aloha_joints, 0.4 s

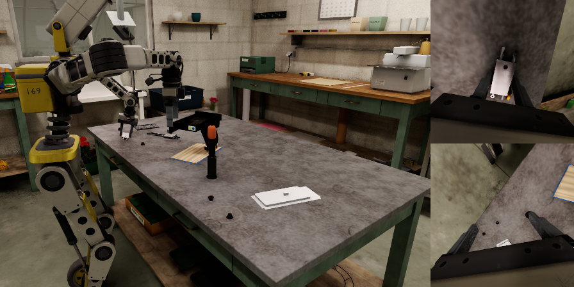R joints 121 59 -116 113 104 -85 70, 399 -259 1052, -1 0 -100, 34 94 0, 110. L joints 82 85 -125 95 81 -61 -80, 249 509 783, -23 9 -97, -97 7 24, 44. Torso joints 448. Base. Camera 202 -1365 1336, 29 90 -32, 95 -31 0
[1.426, 1.484, -2.190, 1.666, 1.418, -1.064, -1.397, 0.40, 2.105, 1.026, -2.022, 1.971, 1.823, -1.486, 1.220, 1.00, 0.448, 0.000, 0.000, 0.000]

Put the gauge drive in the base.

[1.431, 1.491, -2.185, 1.673, 1.415, -1.073, -1.397, 0.24, 2.105, 1.027, -2.022, 1.971, 1.823, -1.486, 1.220, 1.00, 0.448, 0.000, 0.000, 0.000]
